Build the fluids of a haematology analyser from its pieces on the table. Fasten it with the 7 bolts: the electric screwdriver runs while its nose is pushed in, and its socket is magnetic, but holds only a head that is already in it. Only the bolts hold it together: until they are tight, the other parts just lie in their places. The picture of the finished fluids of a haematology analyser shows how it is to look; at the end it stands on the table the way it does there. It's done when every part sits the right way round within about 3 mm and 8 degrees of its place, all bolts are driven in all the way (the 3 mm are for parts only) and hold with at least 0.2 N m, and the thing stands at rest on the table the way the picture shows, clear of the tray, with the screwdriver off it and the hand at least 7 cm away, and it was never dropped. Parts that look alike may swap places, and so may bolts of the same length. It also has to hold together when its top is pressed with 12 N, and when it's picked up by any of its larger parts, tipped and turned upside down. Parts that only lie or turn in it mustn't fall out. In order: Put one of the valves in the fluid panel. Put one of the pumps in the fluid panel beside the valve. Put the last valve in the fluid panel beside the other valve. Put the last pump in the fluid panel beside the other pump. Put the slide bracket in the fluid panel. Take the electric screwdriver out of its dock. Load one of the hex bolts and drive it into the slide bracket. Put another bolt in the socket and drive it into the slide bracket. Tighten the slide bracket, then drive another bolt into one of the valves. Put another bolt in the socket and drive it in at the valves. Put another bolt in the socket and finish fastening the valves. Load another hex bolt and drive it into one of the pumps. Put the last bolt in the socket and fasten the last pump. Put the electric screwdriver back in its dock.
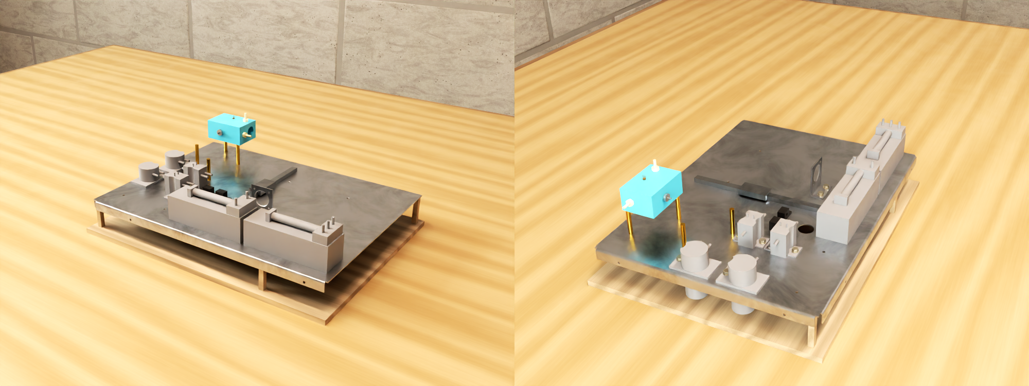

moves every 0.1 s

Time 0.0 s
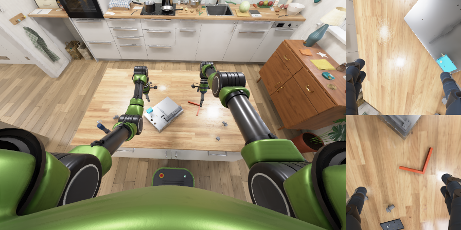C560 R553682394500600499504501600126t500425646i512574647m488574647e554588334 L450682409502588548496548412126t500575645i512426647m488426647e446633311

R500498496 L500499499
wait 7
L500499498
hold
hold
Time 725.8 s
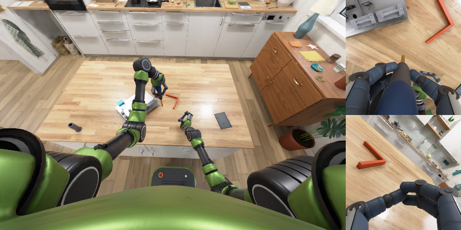C560 R526697367506511599568426504000t500496628i512504630m488504630e559655233 L482654379504599485592502539018t500517644i512482646m488480647e454636303

R468498504510480486500 L556496497497509497500
R474499503508483489500 L548496497498507497500
R479499503506487491500 L538496497498506498500
R483499502505489493500 L530496497499505498500
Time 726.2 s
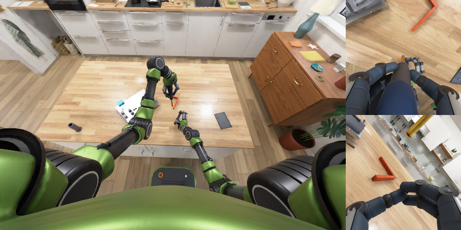C560 R515697369486501599554417509000t500496628i512504630m488504630e558655237 L500653378505598481595501530018t500517644i512482646m488480647e461632306

R485499501505491494500 L525495498499504499500
R487498501504492495500 L522495498499503499500
L515496498
R496499500501497498500 L507497498500501499500
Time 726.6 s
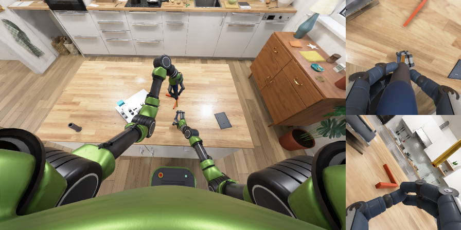C560 R511696370476498597548413510000t500496628i512504630m488504630e557655239 L508652378506598479597500526018t500517644i512482646m488480647e465630308

hold
hold
L499498499
hold
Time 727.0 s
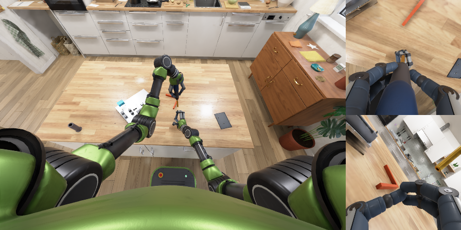C560 R510697370475498597547413510000t500496628i512504630m488504630e557655239 L508652378506598479597499526018t500517644i512482646m488480647e465630307

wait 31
Lt500473486
hold
hold
hold
hold
hold
hold
L500499499500501500500
L500503500500506498500
L499507502499511496500
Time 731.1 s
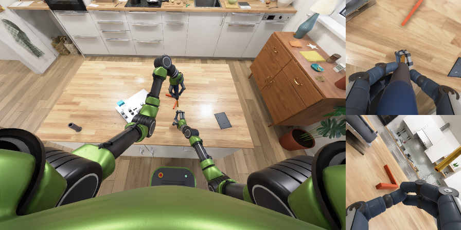C560 R510697370475498597548413510000t500496628i512504630m488504630e557655239 L508653378506598479598498522018t500517644i512482646m488480647e465629308

L499512503499516494500
L499513504498519493500
L499513503498519494500
L498511503499517494500
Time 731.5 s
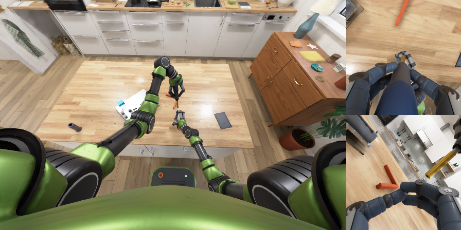C560 R510697370475498597548413510000t500496628i512504630m488504630e557655239 L508658380508596475600491501018t500517644i512482646m488480647e464626311

L499509502499513495500
L499506501499511496500
L499503500
hold
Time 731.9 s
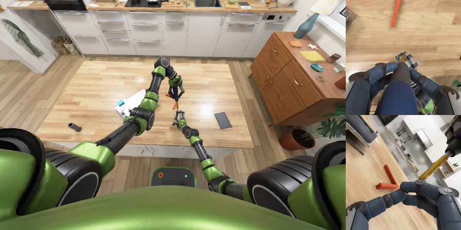C560 R510697370475498597548413510000t500496628i512504630m488504630e557655239 L508661380510596473599487489018t500517644i512482646m488480647e464623314

L500499499
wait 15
Lt500473487
hold
Li500523490
hold
hold
hold
hold
hold
hold
hold
hold
hold
hold
L500502499
L500507498
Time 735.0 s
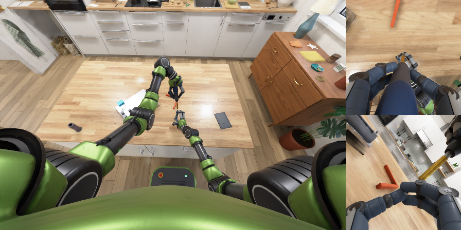C560 R510697370475498597548413510000t500496628i512504630m488504630e557655239 L508661380510596473599487489018t500517644i512482646m488480647e464623314

L500510497
L501511496
L501509496
L501508496
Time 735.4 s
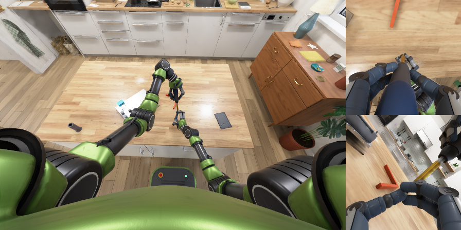C560 R510697370475498597548413510000t500496628i512504630m488504630e557655239 L508665380510596473599487489018t500517644i512482646m488480647e464624313

L500505497
L500503497
L500502498
L500501498
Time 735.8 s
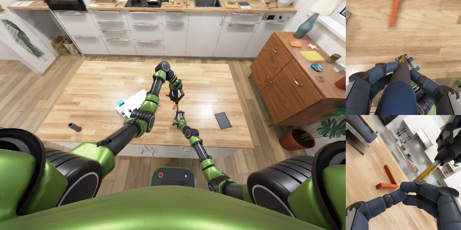C560 R510697370475498597548413510000t500496628i512504630m488504630e557655239 L508667379510596473599487489018t500517644i512482646m488480647e464625312

hold
L500499498
hold
hold
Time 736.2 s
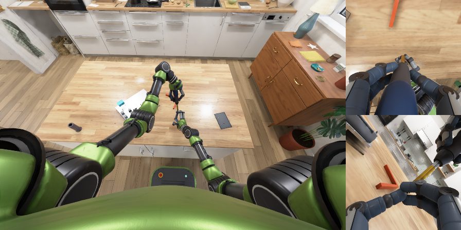C560 R510697370475498597548413510000t500496628i512504630m488504630e557655239 L509668379510596473599487489018t500517644i512482646m488480647e464625312

Rm500497499 L500499499
L500499498
hold
hold
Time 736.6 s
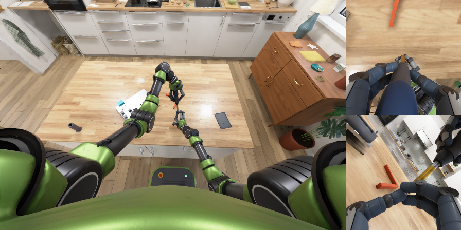C560 R510697370475498597548413510000t500496628i512504630m488503630e557655239 L509668379510596473599487489018t500517644i512482646m488480647e464626312

Rt500502499 L500498498
Rm500499499
L500499498
hold
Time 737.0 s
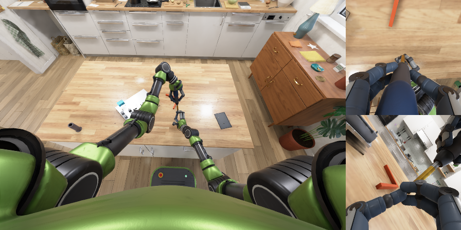C560 R510697370475498597548413510000t500496628i512504630m488503630e557655239 L509668378510596473599487489018t500517644i512482646m488480647e464626312

Rt500501500i500499500
hold
L500499499
Ri500498499
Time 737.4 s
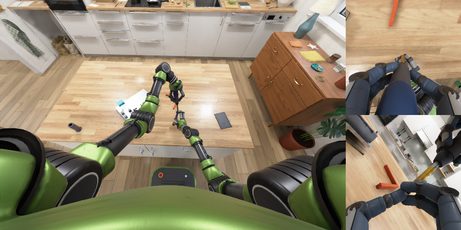C560 R510697370475498597548413510000t500496628i512504630m488503630e557655239 L509668378509596473599487489018t500517644i512482646m488480647e464626312

Rt500503498i500496498m500497498 L500499500
Rt500502499i500498499m500499499
Li500522490
Ri500498499 L499499499
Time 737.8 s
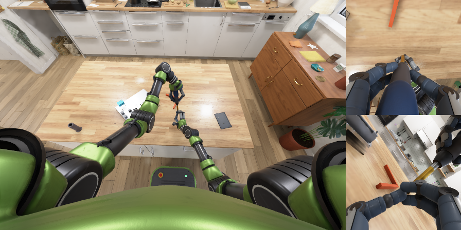C560 R510697370475498597548413510000t500496628i512504630m488503630e557655239 L509669379509596473599487489018t500517644i512482646m488480646e464625312

L499498499
L499496500
L499492501
L499488502
Rm500498499 L498483501502500500500
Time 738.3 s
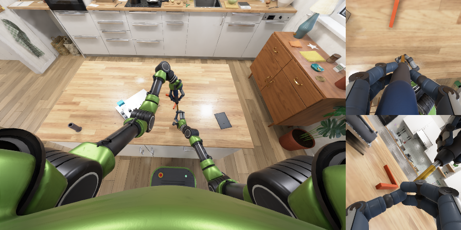C560 R510696370475498597548413510000t500496628i512504630m488503630e557655239 L509667379510596473599487489018t500517644i512482646m488480646e464625313

Rt500501500i500499499m500499500 L497478499504500500500
L495473494506499500500
Ri500498499 L495470489509499499500
L495471486510499499500
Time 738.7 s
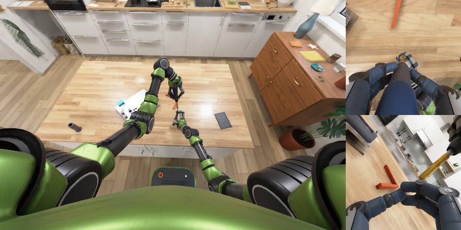C560 R510697370475498597548413510000t500496629i512504630m488502630e557655239 L507659378510597479599487489018t500517644i512482646m488480646e463628310

L495474485509499499500
L497482489506499500500
hold
L500496497
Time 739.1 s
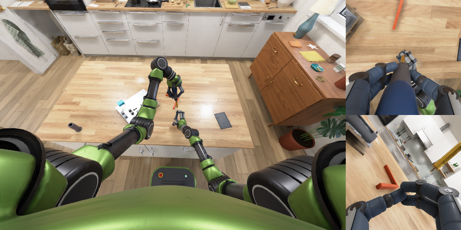C560 R510697370475498597548413510000t500496629i512504630m488502630e557655239 L506652375511599488599488489018t500517644i512482646m488480646e462632306

hold
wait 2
L499498499
hold
hold
